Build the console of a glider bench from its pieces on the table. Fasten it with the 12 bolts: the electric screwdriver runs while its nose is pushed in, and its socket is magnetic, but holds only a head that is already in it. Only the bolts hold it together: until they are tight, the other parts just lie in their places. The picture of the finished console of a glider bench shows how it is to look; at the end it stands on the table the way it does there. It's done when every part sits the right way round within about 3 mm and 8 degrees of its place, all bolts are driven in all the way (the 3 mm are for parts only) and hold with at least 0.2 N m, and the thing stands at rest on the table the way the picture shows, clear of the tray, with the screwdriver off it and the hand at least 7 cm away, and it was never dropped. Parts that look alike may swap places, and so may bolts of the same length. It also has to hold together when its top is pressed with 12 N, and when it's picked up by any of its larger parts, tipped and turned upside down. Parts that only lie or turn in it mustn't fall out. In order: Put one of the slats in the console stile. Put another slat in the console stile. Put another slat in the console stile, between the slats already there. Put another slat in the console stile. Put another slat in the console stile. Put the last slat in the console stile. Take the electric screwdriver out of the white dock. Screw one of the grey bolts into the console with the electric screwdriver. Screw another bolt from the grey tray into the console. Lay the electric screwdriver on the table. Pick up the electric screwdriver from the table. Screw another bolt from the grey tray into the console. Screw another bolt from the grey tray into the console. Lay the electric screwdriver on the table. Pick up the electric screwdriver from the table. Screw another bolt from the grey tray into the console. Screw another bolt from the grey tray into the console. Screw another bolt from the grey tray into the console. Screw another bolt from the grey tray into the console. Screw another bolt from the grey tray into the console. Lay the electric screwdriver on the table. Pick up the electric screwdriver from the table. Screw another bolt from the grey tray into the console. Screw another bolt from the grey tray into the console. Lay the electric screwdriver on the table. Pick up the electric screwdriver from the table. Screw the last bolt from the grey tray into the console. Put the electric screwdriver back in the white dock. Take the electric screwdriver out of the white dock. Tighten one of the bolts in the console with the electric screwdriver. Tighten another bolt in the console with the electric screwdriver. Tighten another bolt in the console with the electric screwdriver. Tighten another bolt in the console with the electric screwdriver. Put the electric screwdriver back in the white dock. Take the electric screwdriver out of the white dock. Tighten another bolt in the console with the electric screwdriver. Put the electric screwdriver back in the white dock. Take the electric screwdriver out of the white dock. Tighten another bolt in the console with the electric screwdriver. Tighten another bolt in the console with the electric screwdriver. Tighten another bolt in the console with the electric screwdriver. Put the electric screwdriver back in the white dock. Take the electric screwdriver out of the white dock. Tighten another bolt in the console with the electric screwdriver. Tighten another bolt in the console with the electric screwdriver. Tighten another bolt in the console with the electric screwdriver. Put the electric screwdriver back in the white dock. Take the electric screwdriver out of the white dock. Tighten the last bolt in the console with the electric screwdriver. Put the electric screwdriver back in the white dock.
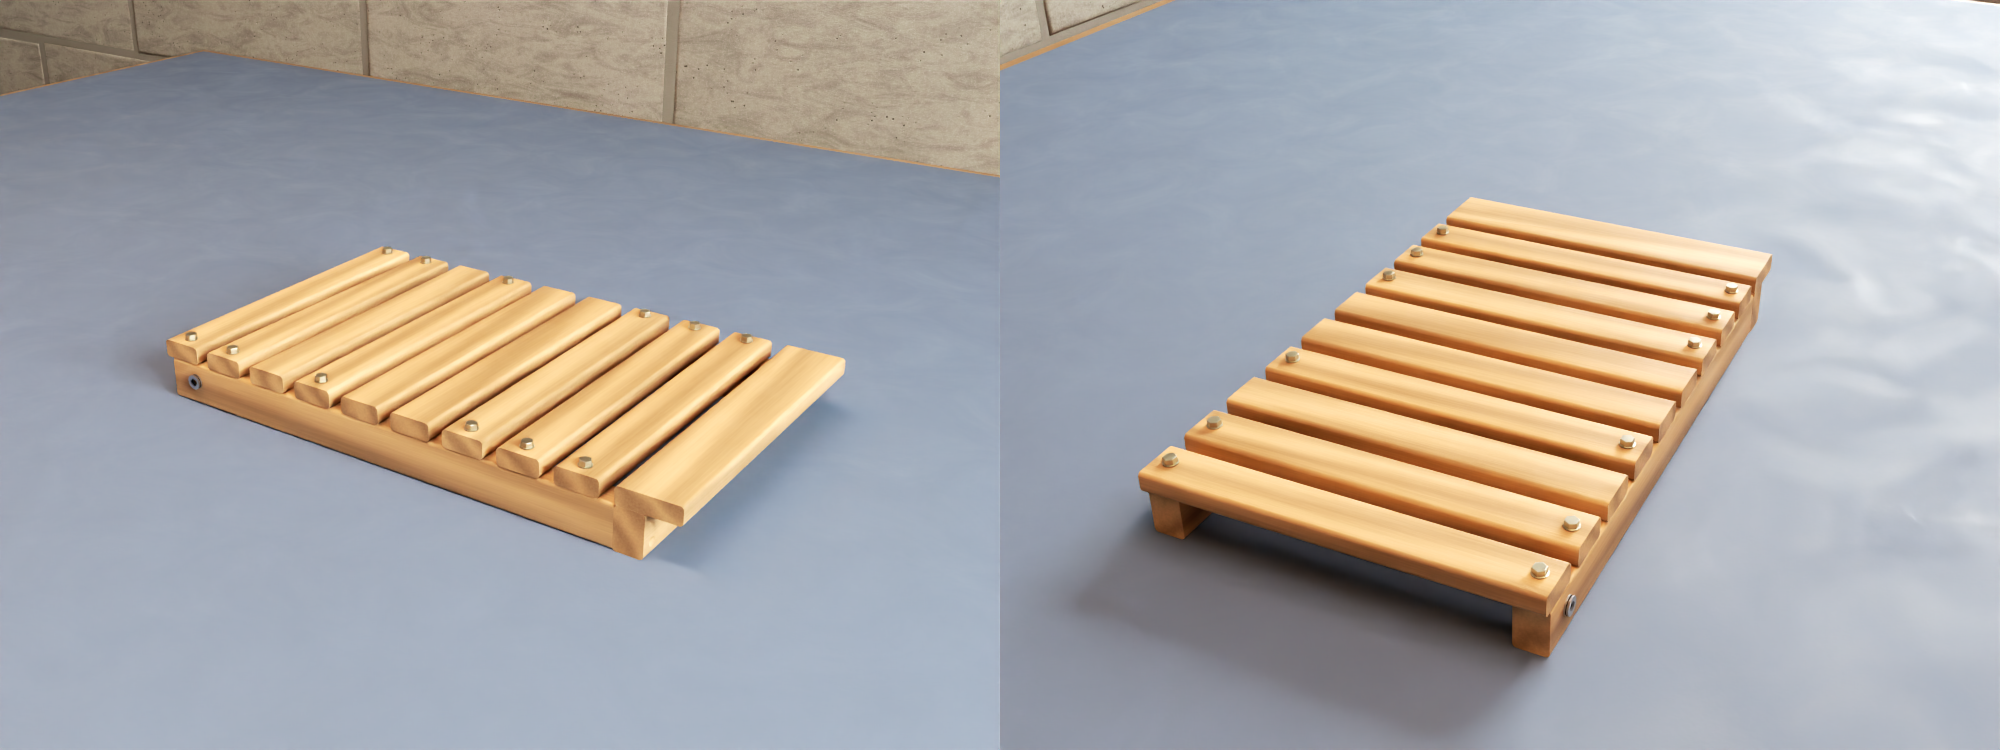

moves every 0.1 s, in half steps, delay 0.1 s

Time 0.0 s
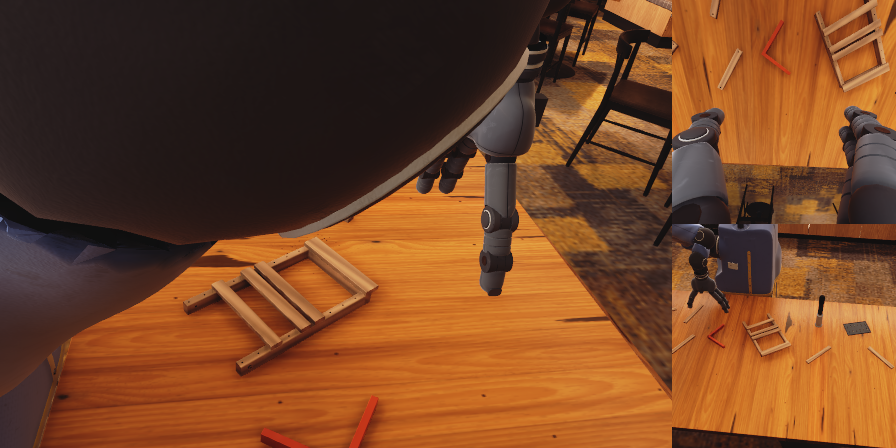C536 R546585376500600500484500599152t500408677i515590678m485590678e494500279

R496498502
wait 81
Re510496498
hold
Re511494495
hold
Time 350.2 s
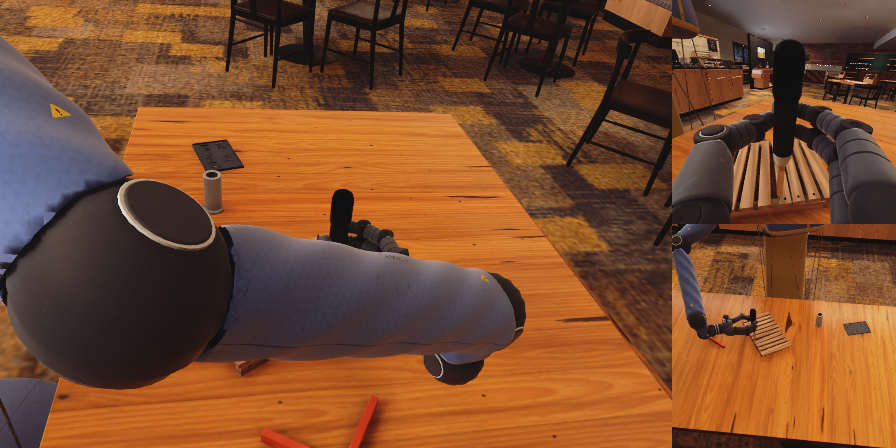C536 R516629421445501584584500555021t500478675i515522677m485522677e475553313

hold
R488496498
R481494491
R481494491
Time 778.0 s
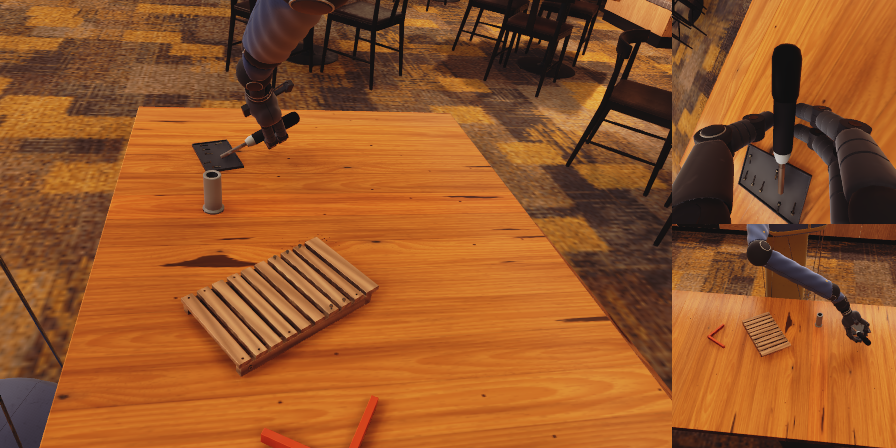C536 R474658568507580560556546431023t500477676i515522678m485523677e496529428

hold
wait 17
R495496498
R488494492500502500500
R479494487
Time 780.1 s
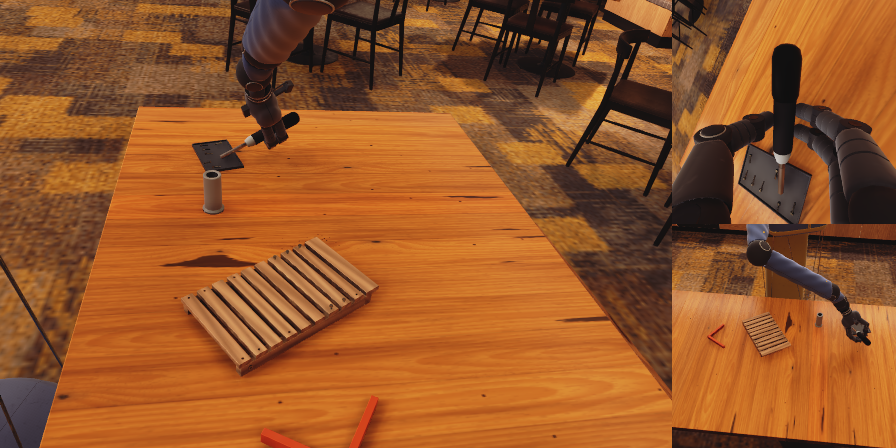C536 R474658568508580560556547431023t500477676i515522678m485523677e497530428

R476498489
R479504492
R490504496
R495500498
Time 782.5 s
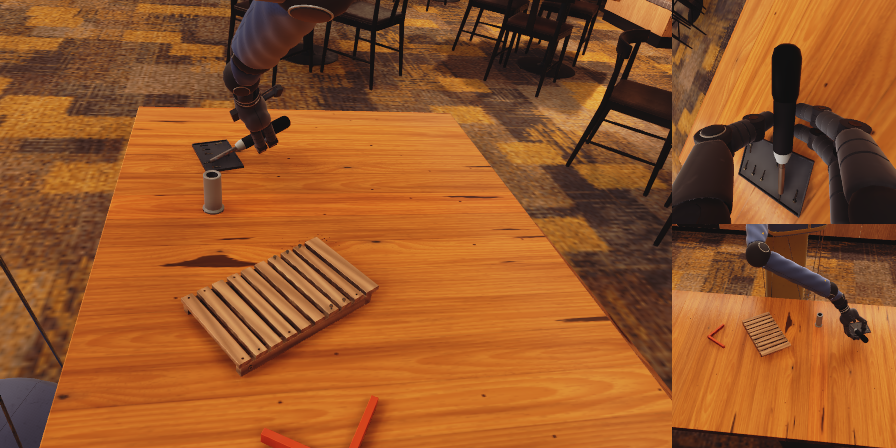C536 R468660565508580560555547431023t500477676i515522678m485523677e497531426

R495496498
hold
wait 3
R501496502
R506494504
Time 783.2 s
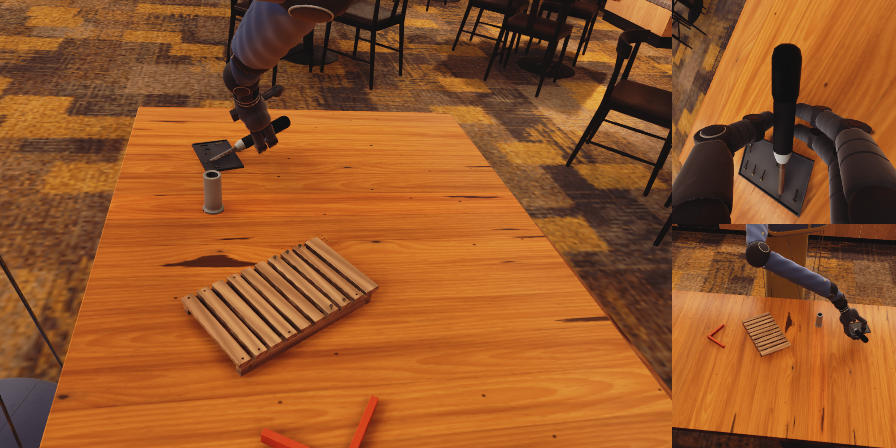C536 R468659564508580560555547431023t500477676i515522678m485523677e497531426

R517492508503498503500
R524490511509496505500
R525490509513496505500e504508479
R518490507513494505500
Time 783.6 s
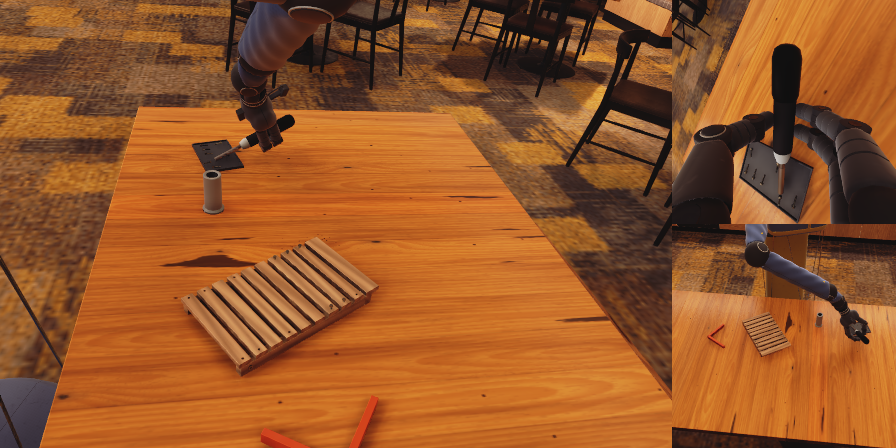C536 R472659566505577563555551434023t500477676i515522678m485523677e497532423

R506490504508496503500
R500494500
R498494501502500499500
R498496501
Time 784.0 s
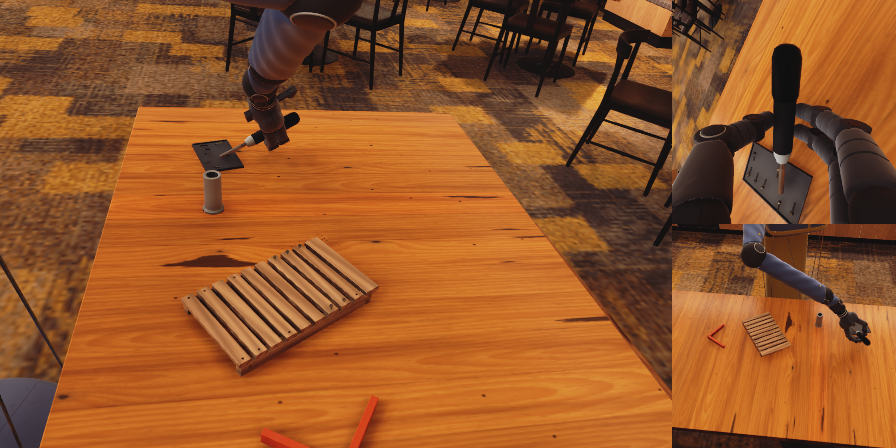C536 R474658567502574567555555437023t500477676i515522678m485523677e498532421

hold
hold
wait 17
R495496498
R485494491
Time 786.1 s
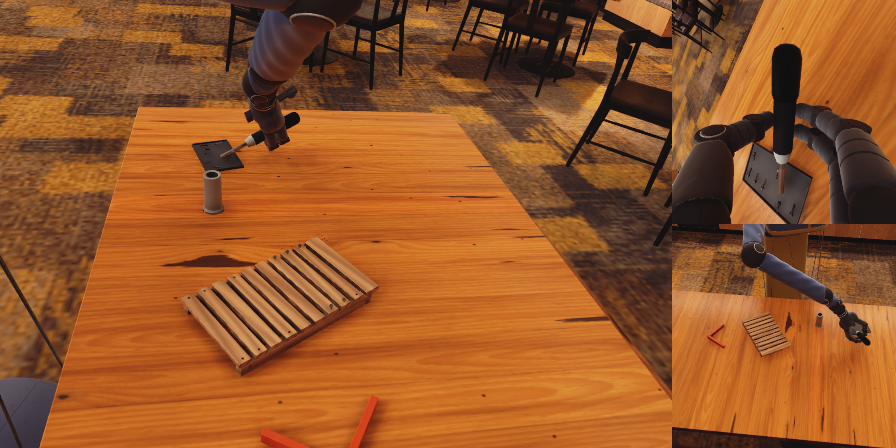C536 R474658567502574567555555438023t500477676i515522678m485523677e498533421

R477496488
R478502490
R482506493
hold
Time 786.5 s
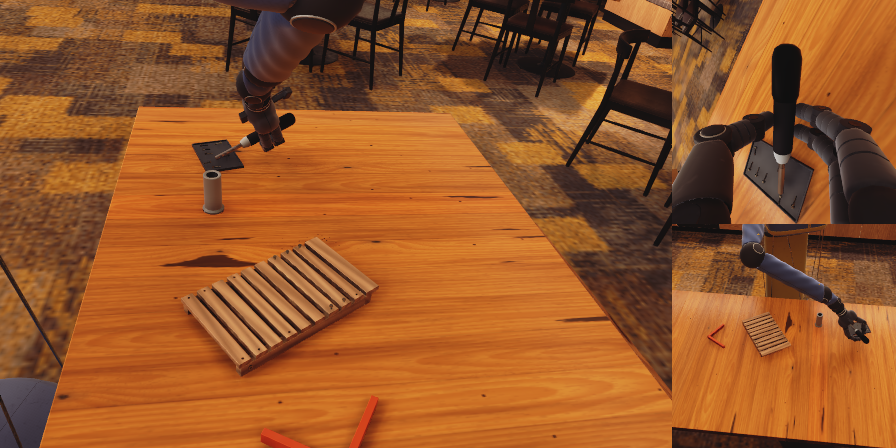C536 R471658565502574567555555438023t500477676i515522678m485523677e498534420

R496498500
hold
hold
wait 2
R493496499
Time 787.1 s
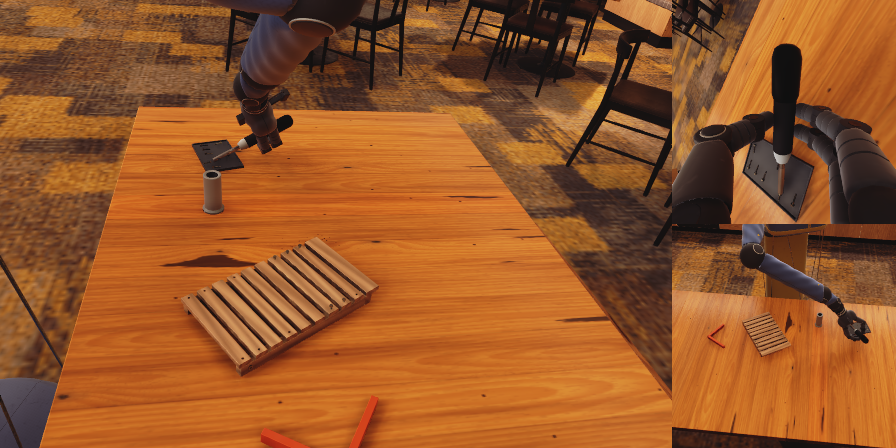C536 R470659565502574567555555438023t500477676i515522678m485523677e498534420

R490496498
R490498498
R493502499
R495502498
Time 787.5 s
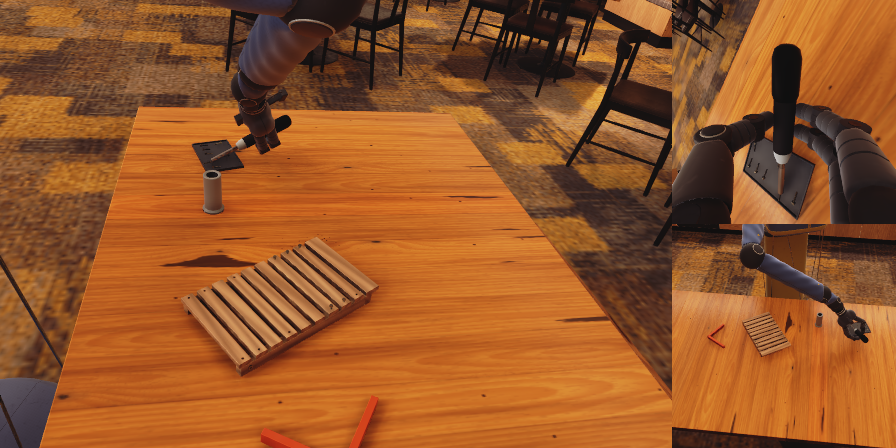C536 R469659564502574567555555438023t500477676i515522678m485523677e498534420

R495498498
hold
hold
hold
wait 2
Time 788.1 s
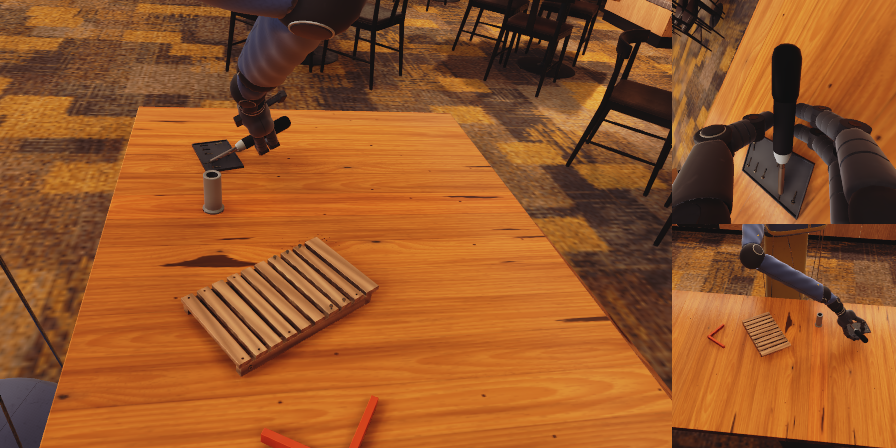C536 R468660564502574567555555438023t500477676i515522678m485523677e498534420

hold
hold
R496496500
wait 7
R501496502
R506494504
R509492507492506497500
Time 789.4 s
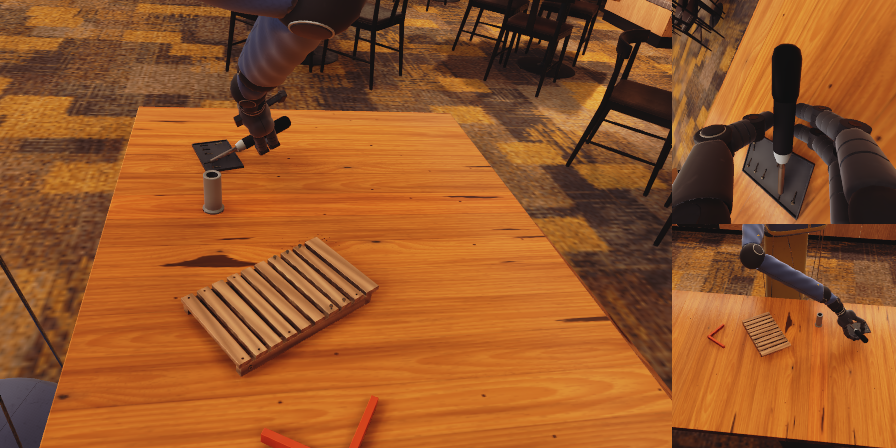C536 R469659564502574567555555438023t500477676i515522678m485523677e498534420

R508490509481510491500
R507490512475512487500
R507490512473512488500
R508492509473512488500
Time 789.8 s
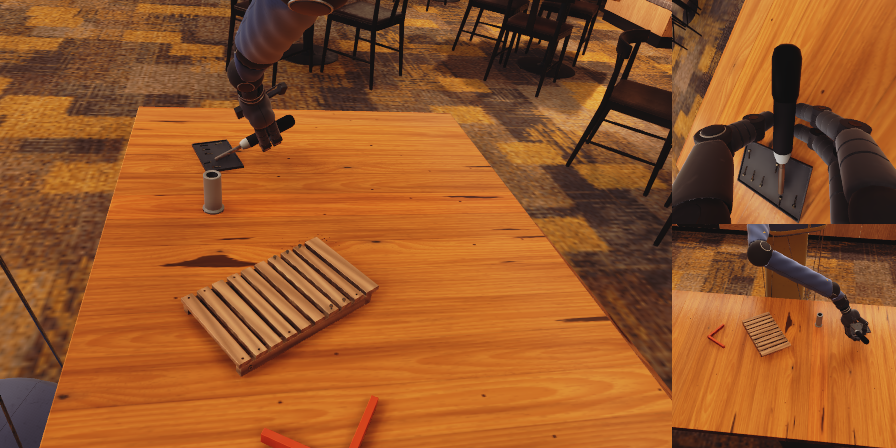C536 R471659566511582556554543427023t500477676i515522678m485523677e496530428

R508490509472512486500
R506490508472512486500
R504490509472512486500
R503490507472514486500
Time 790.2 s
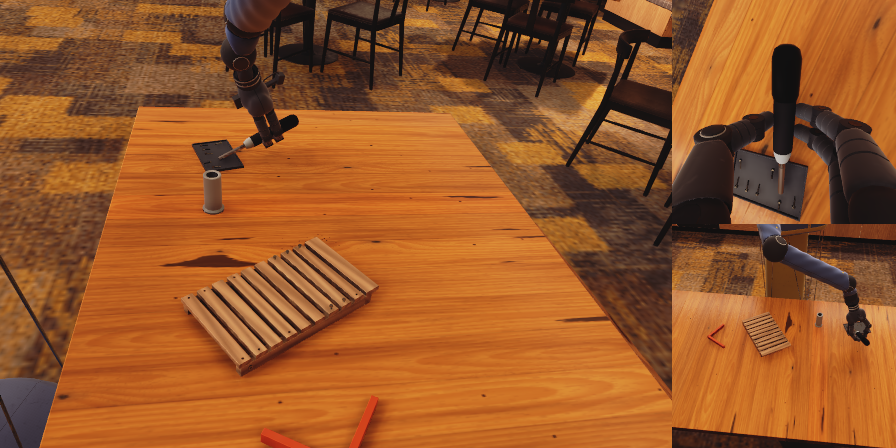C536 R474658567524590536550520416023t500477676i515522678m485523677e488524449

R499490507475514487500
R498492505483508490500
R498494501491504495500
hold
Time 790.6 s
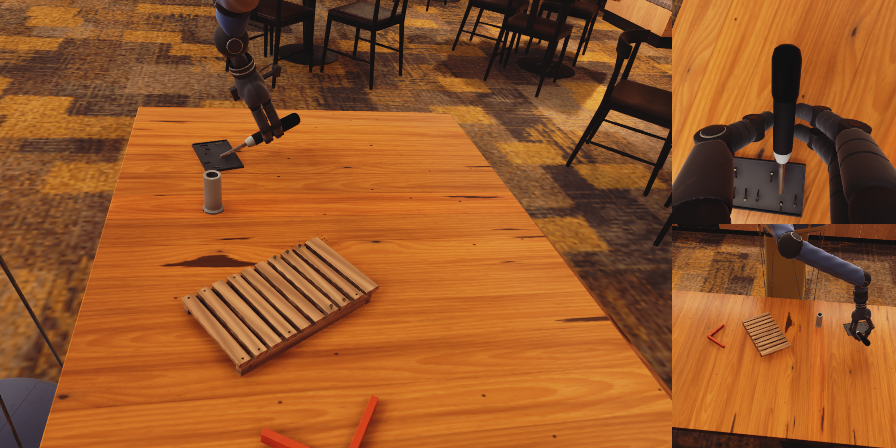C536 R474658568531592523545507411023t500477676i515522678m485523677e482522460

hold
hold
hold
hold
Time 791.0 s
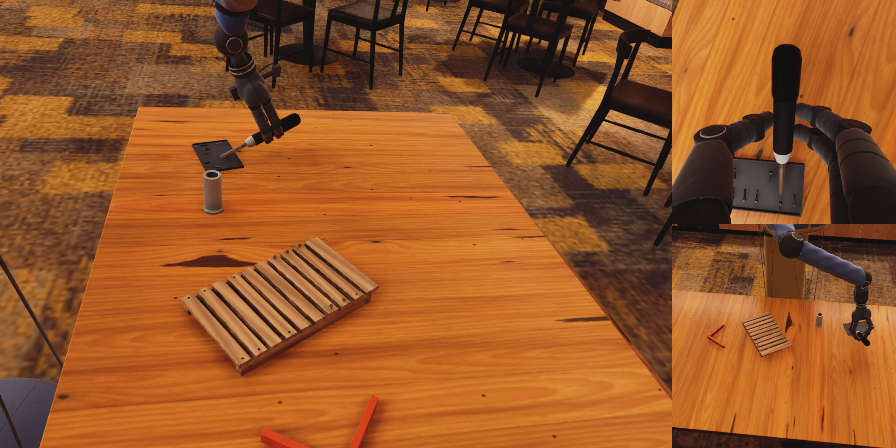C536 R474658568532592522545506411023t500477676i515522678m485523677e481522461

hold
R498496501
Rm500483494
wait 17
R492496497
R481494491499500498500
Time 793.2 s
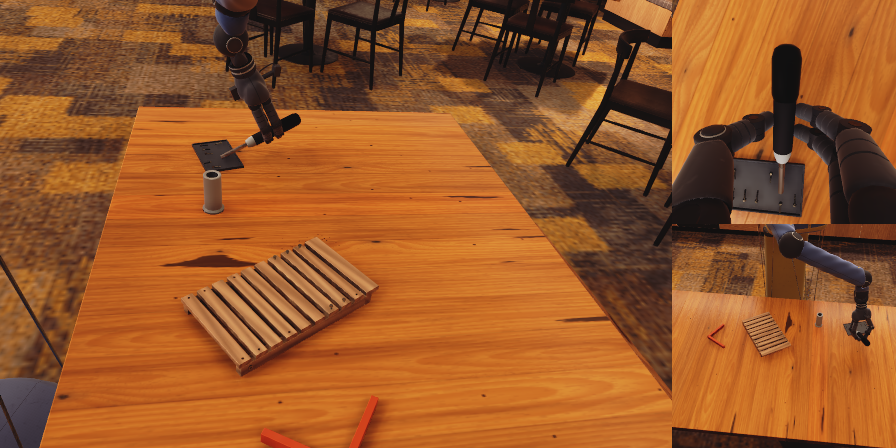C536 R474658568532592522545506411023t500477676i515522678m485523677e481522462

R476496489
R476502490
R482506494
R490502498
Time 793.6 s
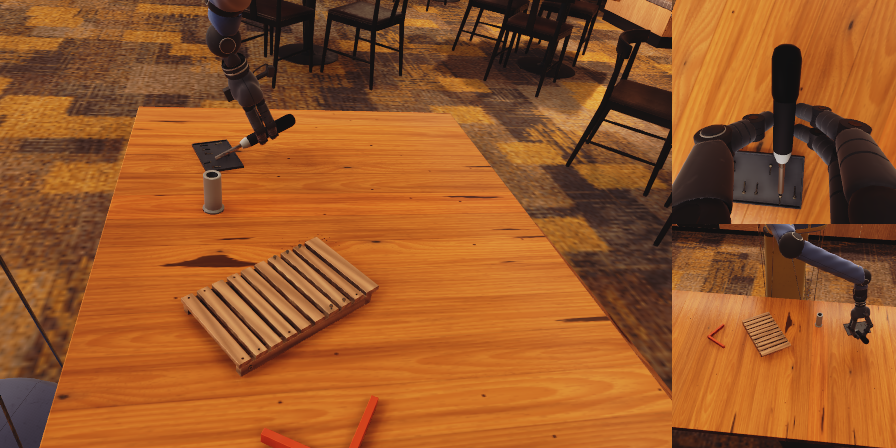C536 R470658566532592522545505411023t500477676i515522678m485523677e481523462

hold
hold
hold
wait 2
R493496499
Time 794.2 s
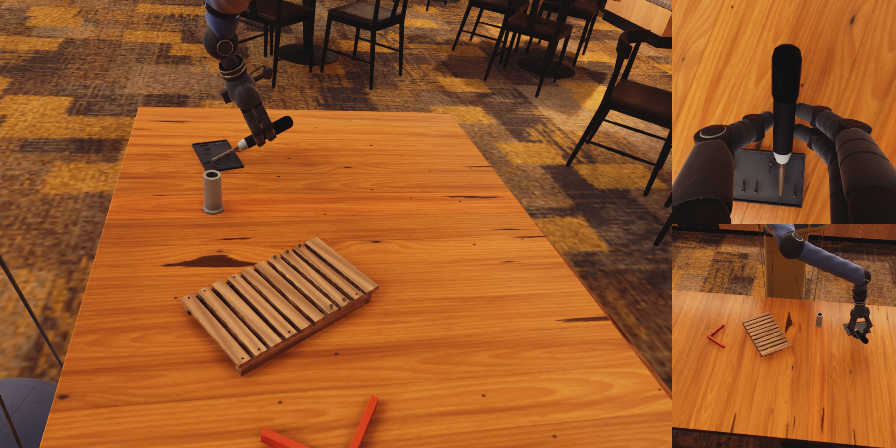C536 R469659566532592522545505411023t500477676i515522678m485523677e481523462

R490496498
R493498499
R494500501
R494500501
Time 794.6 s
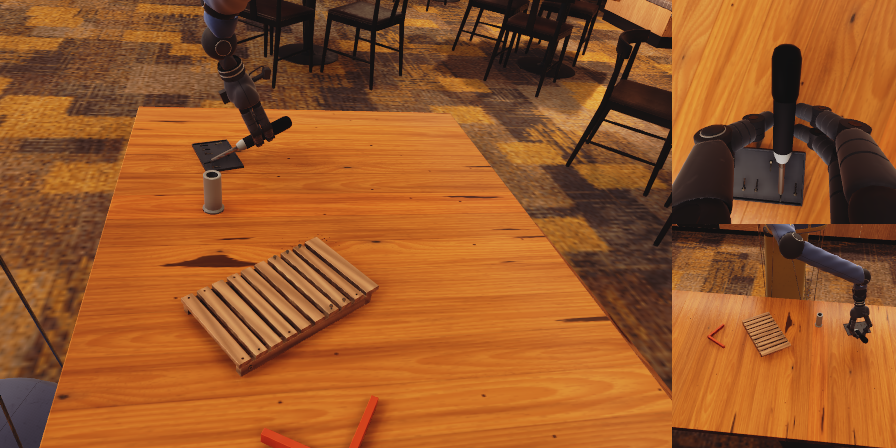C536 R468659565532592522545505411023t500477676i515522678m485523677e481524462

R494498501
R496496500
hold
hold
hold
